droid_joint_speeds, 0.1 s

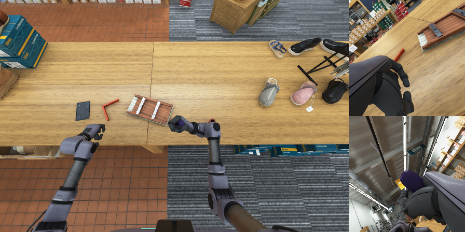R joints 2 -5 91 112 -86 -17, 366 30 1073, -53 83 20, 78 38 50, 0, tips 35 64 103, 21 39 66, 5 38 66, -11 33 63, -26 31 60. L joints -16 36 101 29 -46 9, 404 452 849, 0 0 -100, -100 0 0, 1, tips 16 -35 108, 22 -58 109, 5 -44 74, -11 -40 66, -27 -38 59. Torso joints 558. Base. Head 0 69. Camera 215 -1 1645, 36 0 -93, 0 -100 0

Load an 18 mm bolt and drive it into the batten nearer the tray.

[0.03, -0.02, -0.03, -0.02, 0.00, -0.01, 1.00, 0.000, 0.000, 0.000, 0.000, 0.000, 0.000, 0.000, 0.000, 0.000, 0.000, 0.000, 0.000, 0.000, 0.000, 0.000, 0.02, 0.02, -0.02, 0.02, 0.00, -0.01, 0.99, 0.000, 0.000, 0.000, 0.000, 0.000, 0.000, 0.000, 0.000, 0.000, 0.000, 0.000, 0.000, 0.000, 0.000, 0.000, 0.000, 0.092, 0.177, 0.01, 0.00, 0.00]
